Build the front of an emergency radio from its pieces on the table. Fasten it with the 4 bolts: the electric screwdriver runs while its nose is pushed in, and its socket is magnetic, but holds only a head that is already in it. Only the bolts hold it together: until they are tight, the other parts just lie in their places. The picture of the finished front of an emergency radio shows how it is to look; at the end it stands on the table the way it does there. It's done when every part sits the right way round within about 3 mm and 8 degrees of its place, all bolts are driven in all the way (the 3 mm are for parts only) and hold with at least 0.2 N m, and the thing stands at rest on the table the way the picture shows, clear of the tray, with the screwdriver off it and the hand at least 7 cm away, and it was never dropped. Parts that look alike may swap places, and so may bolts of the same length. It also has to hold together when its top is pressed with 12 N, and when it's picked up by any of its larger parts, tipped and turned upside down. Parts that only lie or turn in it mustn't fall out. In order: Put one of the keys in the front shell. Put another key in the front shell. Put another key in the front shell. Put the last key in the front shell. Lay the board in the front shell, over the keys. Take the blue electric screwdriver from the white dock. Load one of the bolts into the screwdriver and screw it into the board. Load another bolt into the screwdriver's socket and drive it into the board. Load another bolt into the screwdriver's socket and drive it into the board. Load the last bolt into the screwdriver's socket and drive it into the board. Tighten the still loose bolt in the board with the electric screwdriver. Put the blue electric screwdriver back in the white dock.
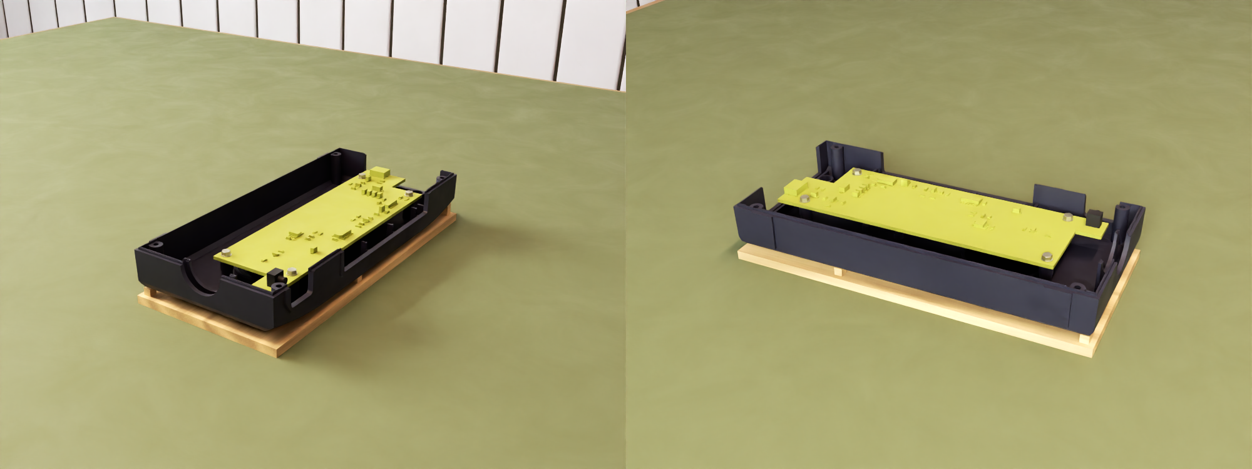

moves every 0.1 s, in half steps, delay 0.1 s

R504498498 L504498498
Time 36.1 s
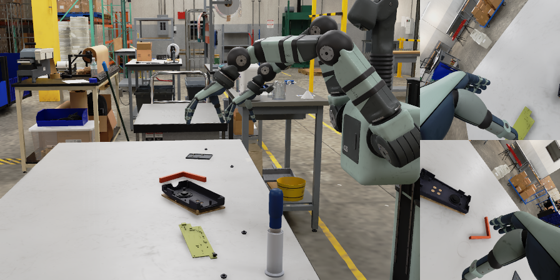C513 R528588706500600500400500493080t513490603i518589604m503589605r489590602e595506669 L496570606500600500600500506081t513510603i518411604m503411605r489410602e581517570

hold
hold
hold
R501498497
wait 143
Ri499500500m500493500r500498500
Ri497500500m500475495r500479500
Ri496500500m501455478r501453487
Ri496500500m502456461r502449465
Rm501472463r502465454
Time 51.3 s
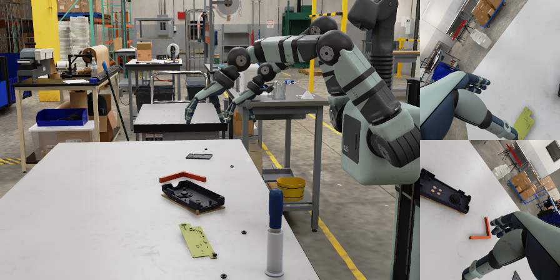C513 R528588706500600500400500493074t513490603i515589604m504564600r490568602e595506669 L496570606500600500600500506081t513510603i518411604m503411605r489410602e581517570

Rr501489467
Rr501498485
Rm500500497r500500495
hold
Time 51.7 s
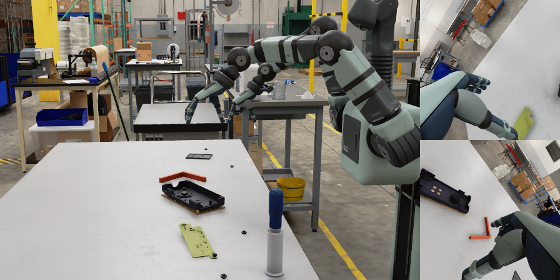C513 R528588706500600500400500493060t513489603i513588604m505536564r491534558e595506669 L496570606500600500600500506081t513510603i518411604m503411605r489410602e581517570

hold
hold
R503500501t500502501i500497501
R501504511500502500500t500506501i500494501
R500512522t500508500i500491497e472510511
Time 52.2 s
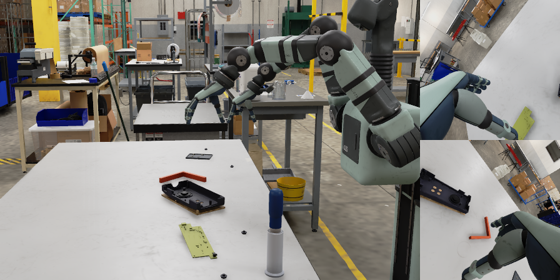C513 R528588706500600500400500493060t513490603i513587605m505537562r491534555e595506669 L496570606500600500600500506081t513510603i518411604m503411605r489410602e581517570

R499524543500504500500t500510496i500490492e451520517
R498536559500508500500t500510494i500492489e441528533 L501500497
R498546572501510502500i500493487
R498550579501508502500i500493492
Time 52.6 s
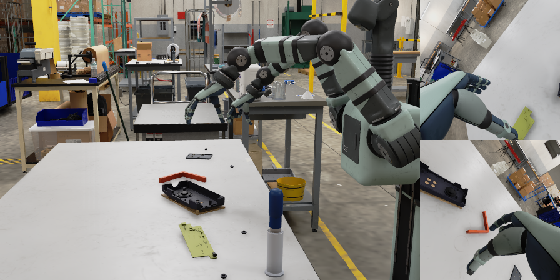C513 R527593715500600499400500497040t512502602i513574599m505537562r491534555e586509674 L496570606500600500600500506081t513510603i518411604m503411605r489410602e581517570

R498552579500508500500i500491496
R496554578500510500500t498495491i501490499
R495558576503510501500t499499488i501489500
R496562573503508501500t499504490i501489500
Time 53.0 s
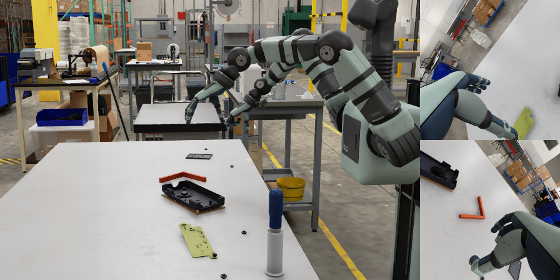C513 R526605733500600499400500504032t513506600i513564591m505537562r491534555e580517689 L496570606500600500600500506081t513510603i518411604m503411605r489410602e581517570

R496562573500508500500t500508493i501489500
R498560572500508500500t501510496i501495500
R498560572501508502500t502511499i501495500
R498562572501510502500t501511500
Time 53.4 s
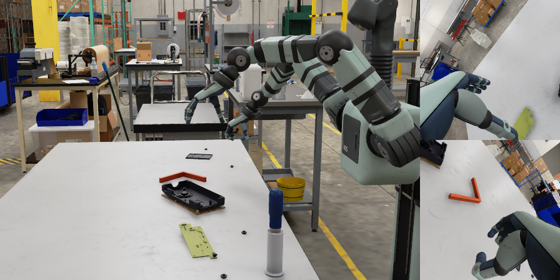C513 R525619749501600499400501510019t513513591i515552592m505537562r491534555e577528704 L496570606500600500600500506081t513510603i518411604m503411605r489410602e581517570

R497566571501510502500t501509500i500498500
R495566567503508501500t501510500
R496562560503506501500t500500499i500496498
R498552550500506500500t501506497i502490495m500500498r500500498
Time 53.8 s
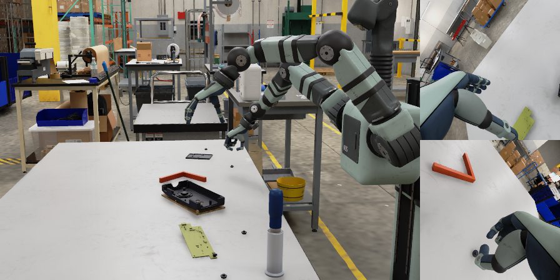C513 R524634765500600500401500516006t514525591i515550592m505537562r491534555e576544717 L496570606500600500600500506081t513510603i518411604m503411605r489410602e581517570

R501536533t501512493i503485490m500500497
R503520519501502502500t502515492i503486491r500500497
Rt501511495i501494496m500500497
Rt499498502i498509505m500500503r500500502
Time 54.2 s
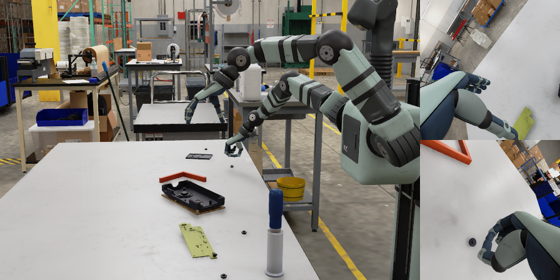C513 R523643773500600499402500519000t515531587i517541587m505537559r491534553e578555723 L496570606500600500600500506081t513510603i518411604m503411605r489410602e581517570

R501496497t499498503m500499503
Rt500497503
Rt500498502m500500501
hold
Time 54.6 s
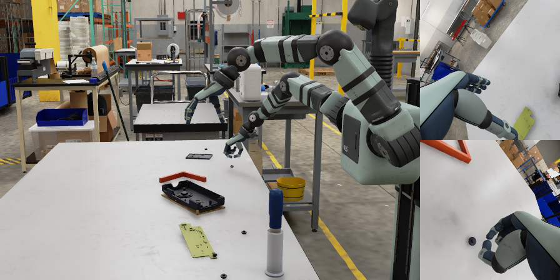C513 R523643773500600500402500519000t514531589i515548592m505536562r491534555e578556723 L496570606500600500600500506081t513510603i518411604m503411605r489410602e581517570

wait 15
R503498496
R503502496
R500506496
R499516494
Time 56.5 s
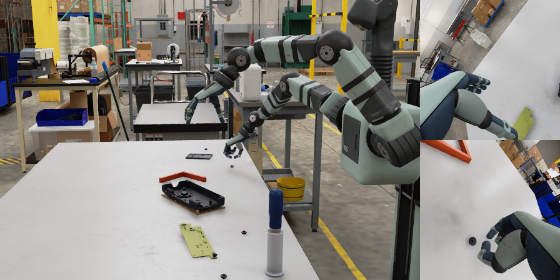C513 R523643773500600500402500519001t514530590i515549592m505536562r491534555e578556723 L496570606500600500600500506081t513510603i518411604m503411605r489410602e581517570

R500524491502502499500
R500526491
R498522492
R501518493
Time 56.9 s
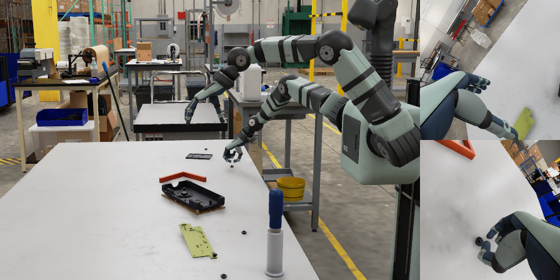C513 R523648772500600501402500520001t514530590i515549592m505536562r491534555e576558723 L496570606500600500600500506081t513510603i518411604m503411605r489410602e581517570

R503512496
R501506497
R502504499
hold
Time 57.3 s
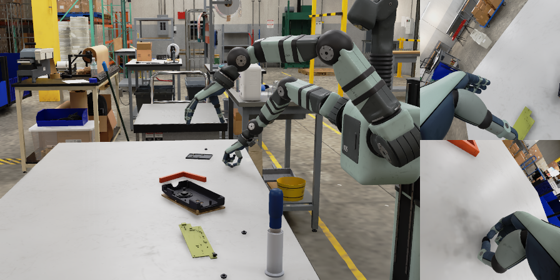C513 R522651771500600501402500520001t514530590i515549592m505536562r491534555e576560724 L496570606500600500600500506081t513510603i518411604m503411605r489410602e581517570

hold
Rt500501500i500500501
Rt500505500i500496500
hold
Ri500496500
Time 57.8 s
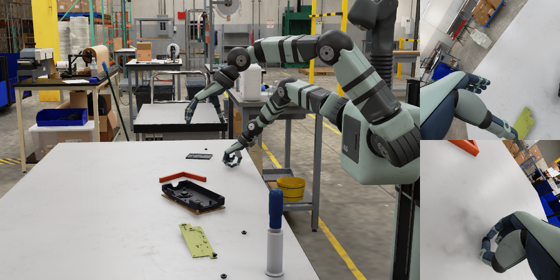C513 R522651772500600501402500520000t514531590i515548591m505536562r491534555e576561724 L496570606500600500600500506081t513510603i518411604m503411605r489410602e581517570

Rt500500499i500499500
Rt501502498i501497498m500500499r500500499
Rt501505497i501495497m500500497r500500497
Rt501506497
Rm500500497
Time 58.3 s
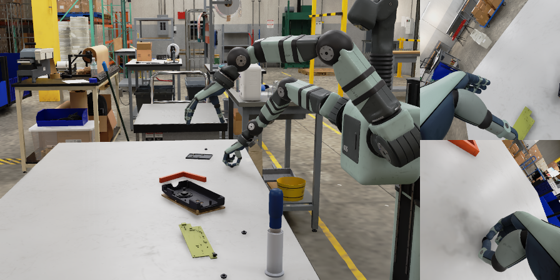C513 R522652772500600501402500520000t515532590i516547591m505536561r491534554e576561724 L496570606500600500600500506081t513510603i518411604m503411605r489410602e581517570

R503498496m500500497r500500498
R503496496r500500498
R504490498m500500497r500500498
R504482498i501494497r500500498
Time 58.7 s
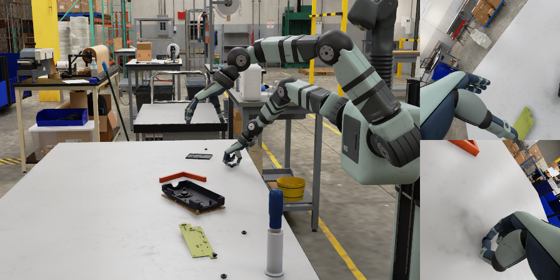C513 R522651771500600501402500520000t515532590i516547591m505536557r491534551e576561724 L496570606500600500600500506081t513510603i518411604m503411605r489410602e581517570

R503476496m500500498r500501498
R503472496m500500498r500501498
R504476498r500501498
R504482498m500501498
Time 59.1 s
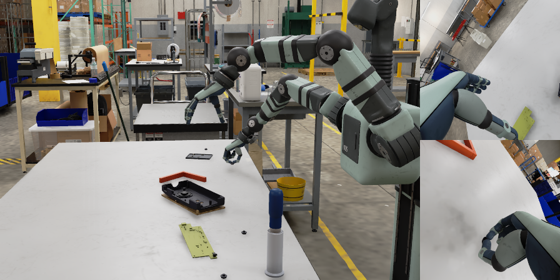C513 R523647771500600501402500520000t515532590i516547591m505536555r491535549e576557723 L496570606500600500600500506081t513510603i518411604m503411605r489410602e581517570

Rr500501499
Rr500501499
hold
hold
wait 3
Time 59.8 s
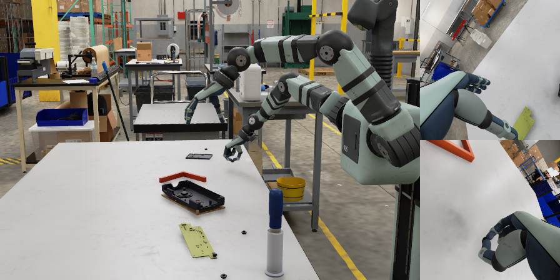C513 R523646772500600501402500520000t515532590i516547591m505537553r491536547e576556722 L496570606500600500600500506081t513510603i518411604m503411605r489410602e581517570

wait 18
Rt500506497
hold
hold
hold
hold
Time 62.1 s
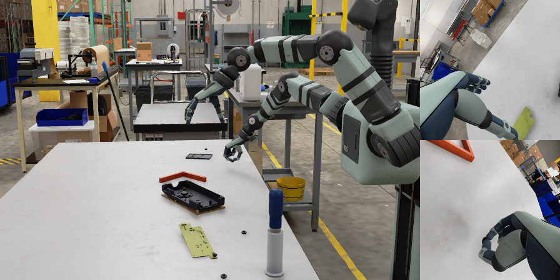C513 R523646772500600501402500520000t514532590i516547591m505537553r491536547e576556723 L496570606500600500600500506081t513510603i518411604m503411605r489410602e581517570

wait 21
R501496497t500505498
Rt500504498i501495497
R499496494
R497494486
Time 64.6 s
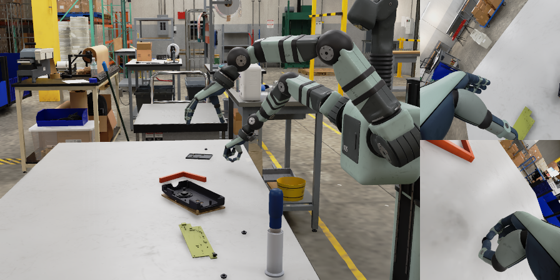C513 R523645771500600501402500520000t514532590i516546591m505537553r491536547e576556722 L496570606500600500600500506081t513510603i518411604m503411605r489410602e581517570

R497490475t501503499i501496498
R492486461m500500501
R489484450r500500501
R483482437
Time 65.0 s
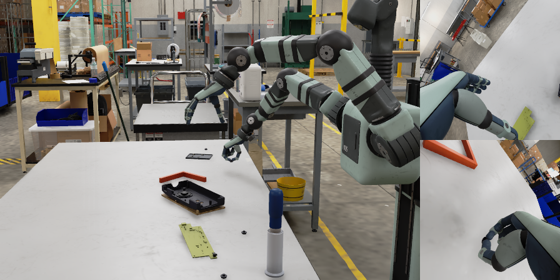C513 R521644765500600501402500520000t515532591i516546591m505537553r491536547e574552719 L496570606500600500600500506081t513510603i518411604m503411605r489410602e581517570

R482482426m500500501
R479482421t500503498
R478482417
R477484416e485466456
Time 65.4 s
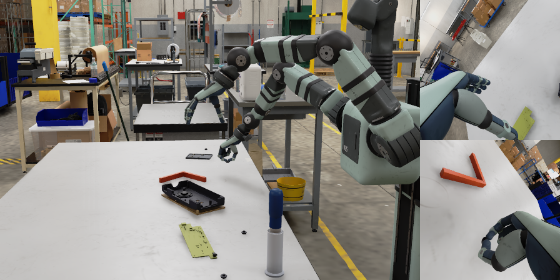C513 R516640750500600501402500520000t515532591i516546591m505537554r491536548e569543710 L496570606500600500600500506081t513510603i518411604m503411605r489410602e581517570

R478486415t500503499i500497498
R480488414
R479488412
R479490412
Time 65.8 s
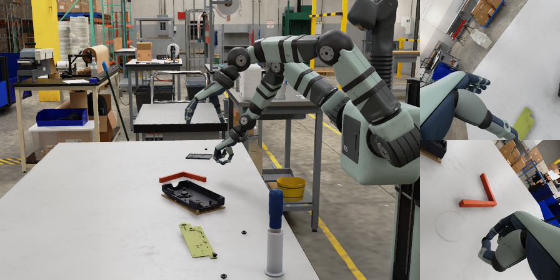C513 R511638732500600501402500520000t515532591i516546591m505537554r491536548e566536700 L496570606500600500600500506081t513510603i518411604m503411605r489410602e581517570

R479490412
R479492412
R478492410
R479494412
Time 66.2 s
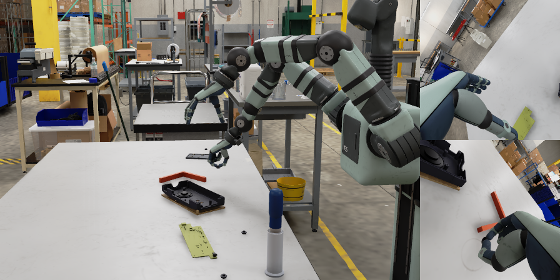C513 R506636713500600501402500520000t515532591i516546591m505537554r491536548e563531688 L496570606500600500600500506081t513510603i518411604m503411605r489410602e581517570

R479494412
R480492414
R478492415
R478492413498500501500
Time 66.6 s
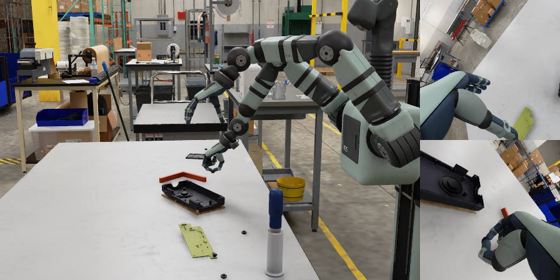C513 R501635694500600501402500520000t515532591i516546591m505537554r491536548e560529674 L496570606500600500600500506081t513510603i518411604m503411605r489410602e581517570

R477494411
R476496409
R476498409
R475500412
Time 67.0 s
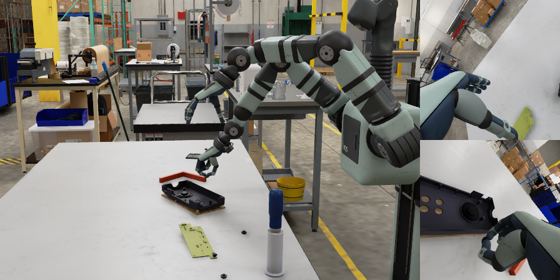C513 R495635675500600500402500520000t515532591i516546591m505537554r491536548e559529662 L496570606500600500600500506081t513510603i518411604m503411605r489410602e581517570

R477500416
R480502418
R484504426
R485506438
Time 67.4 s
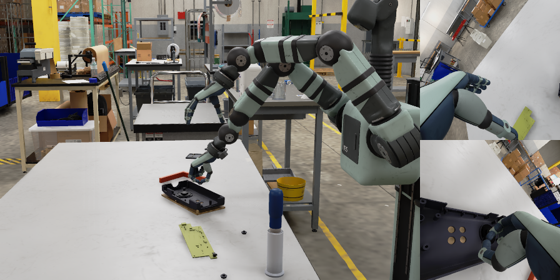C513 R490635657500600500402500520000t515532591i516546591m505537554r491536548e559531650 L496570606500600500600500506081t513510603i518411604m503411605r489410602e581517570

R491506453e492514488
R493502468
R497500481
R500500491
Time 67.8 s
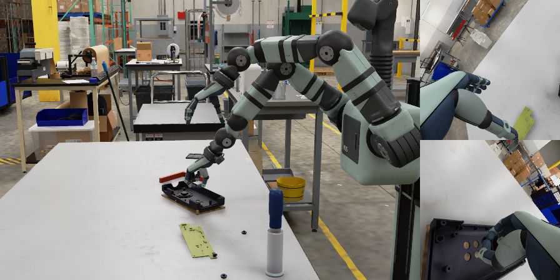C513 R488636649500600500402500520000t515532591i516546591m505537554r491536548e558534646 L496570606500600500600500506081t513510603i518411604m503411605r489410602e581517570

R500500496
hold
hold
hold
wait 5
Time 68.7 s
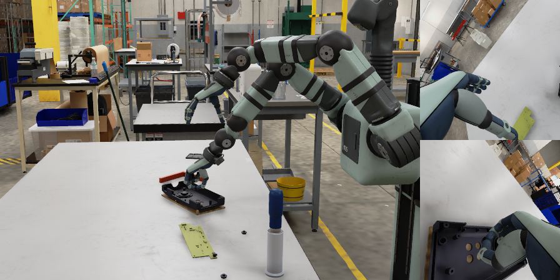C513 R487637648500600500402500520000t515532591i516546591m505537554r491536548e558534645 L496570606500600500600500506081t513510603i518411604m503411605r489410602e581517570

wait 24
Rt500504498
hold
hold
hold
hold
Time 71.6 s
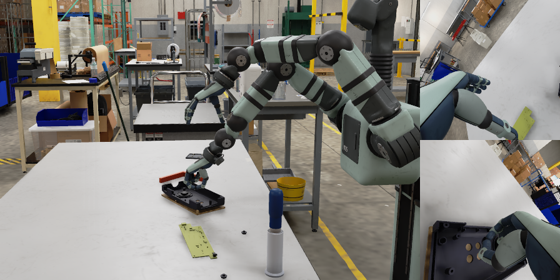C513 R487637648500600500402500520000t515532590i516546591m505537554r491536548e558534645 L496570606500600500600500506081t513510603i518411604m503411605r489410602e581517570

R502500499
R502508499
R502520499
R504532498
R504540500
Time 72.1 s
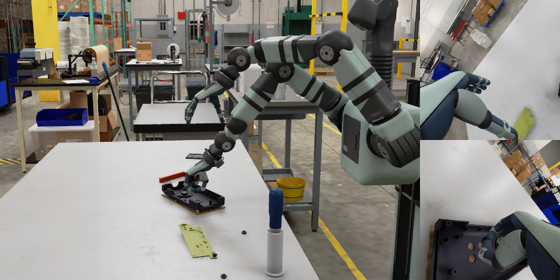C513 R487640648500600500402500520000t515532590i516546591m505537554r491536548e557536645 L496570606500600500600500506081t513510603i518411604m503411605r489410602e581517570

R504536498
R502528499
R502518499
R503510501
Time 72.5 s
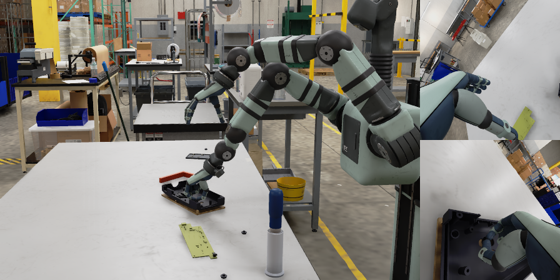C513 R487647648500600500402500520000t515532590i516546591m505537554r491536548e553541644 L496570606500600500600500506081t513510603i518411604m503411605r489410602e581517570

R503506501
R502504499t500502499i501497499
Rt500501500i500499500
Rt500499500i500501500
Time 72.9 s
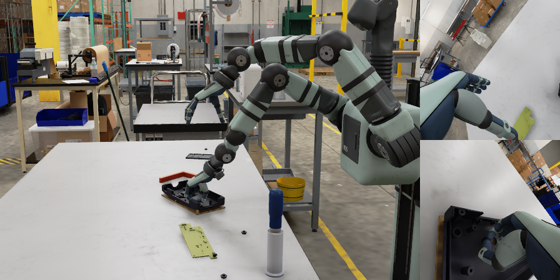C513 R487649648500600500402500520000t515532590i516546591m505537554r491536548e553542644 L496570606500600500600500506081t513510603i518411604m503411605r489410602e581517570

hold
Rt500498500i500501500
Ri500502500
Ri500501500
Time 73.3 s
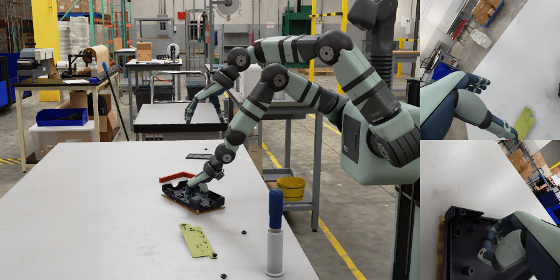C513 R488649648500600500402500520000t514531590i516547592m505537554r491536548e553543644 L496570606500600500600500506081t513510603i518411604m503411605r489410602e581517570

Ri500501500m500500502r500499501
Rm500499504r500499504
R500500500m500500505r500498505
R500502500m500500505r500499505
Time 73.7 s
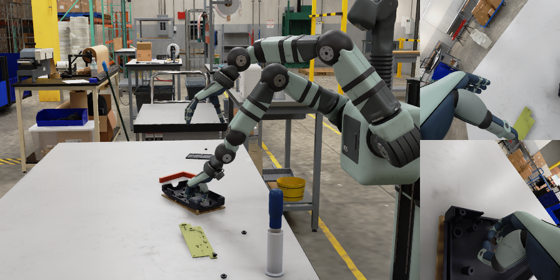C513 R488649648500600500402500520000t514530590i516549592m505537557r491535550e553543644 L496570606500600500600500506081t513510603i518411604m503411605r489410602e581517570

Rm500500502r500499504
R502500499i499501500m500500502
R502500499m500500502
hold
hold
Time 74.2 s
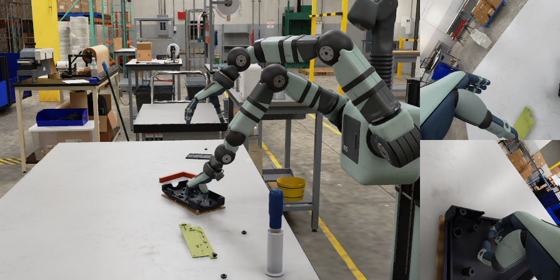C513 R487649648500600500402500520001t514530590i515549591m505537561r491534555e552543644 L496570606500600500600500506081t513510603i518411604m503411605r489410602e581517570

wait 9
Ri500499501
hold
hold
hold
hold
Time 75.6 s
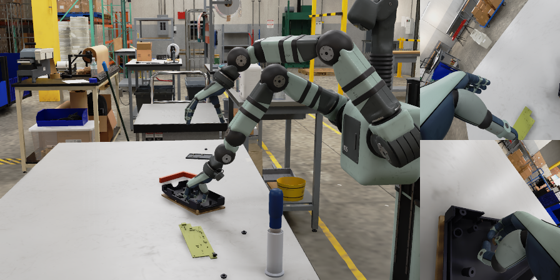C513 R487649648499600500402499520001t514530591i515549592m505537562r491534555e552543644 L496570606500600500600500506081t513510603i518411604m503411605r489410602e581517570

hold
hold
Ri500501500
hold
hold
hold
hold
hold
hold
hold
hold
hold
Ri499500500
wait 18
Ri500501500
hold
hold
hold
Ri500499500
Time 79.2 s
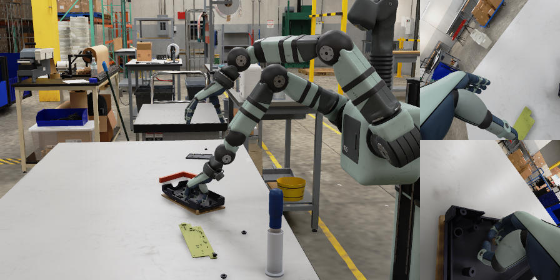C513 R487649648500600500402500520001t514529590i515549591m505537562r491534555e552543644 L496570606500600500600500506081t513510603i518411604m503411605r489410602e581517570

hold
hold
Rt500499500
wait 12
Ri499500501
hold
Rt500501500
hold
hold
Ri500501500
hold
hold
hold
hold
hold
hold
hold
hold
hold
R502496499
R502488499
R503474501
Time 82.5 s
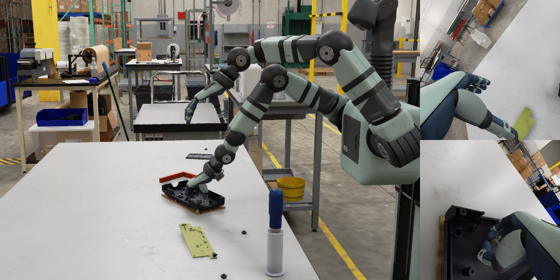C513 R487649648500600500402500520001t514530590i515550592m505537562r491534555e552543644 L496570606500600500600500506081t513510603i518411604m503411605r489410602e581517570

R507462496500498500500i500499500
R514454487500496500500e517466512
R520452472500492500500e521464512
R532460456502488499500
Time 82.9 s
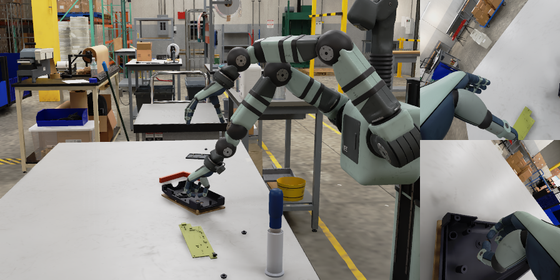C513 R488642646500600500402500518001t514530590i515549592m505537562r491534555e555537645 L496570606500600500600500506081t513510603i518411604m503411605r489410602e581517570

R544472439502482499500e522472496
R551480426500480500500e519476497
R553490423500478500500e513484498
R556498419500476500500e511492490
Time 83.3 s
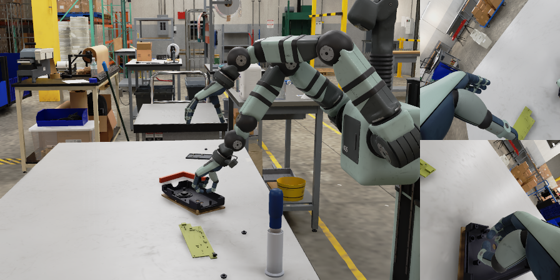C513 R497636634500600500400500506001t514530590i515549592m505537562r491534555e561530645 L496570606500600500600500506081t513510603i518411604m503411605r489410602e581517570

R554504420500478500500e503500492
R554508418500478500500
R552510419500476500500e495512489
R554514420500476500500e487518495
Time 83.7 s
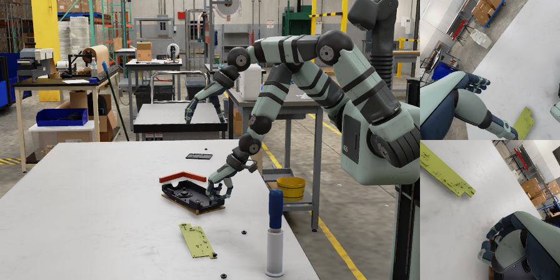C513 R508637617500600500401500489001t514530590i515549592m505537562r491534555e563529642 L496570606500600500600500506081t513510603i518411604m503411605r489410602e581517570

R553518425498478501500e483524493
R549520432500480500500e482526486
R541518442500484500500e482528491
R529512459500490500500e485524496
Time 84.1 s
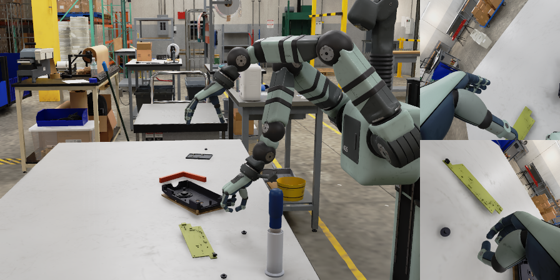C513 R519640601499600501404500473001t514530590i515549592m505537562r491534555e560533640 L496570606500600500600500506081t513510603i518411604m503411605r489410602e581517570

R520508477500494500500
R509502491
R504500498
hold
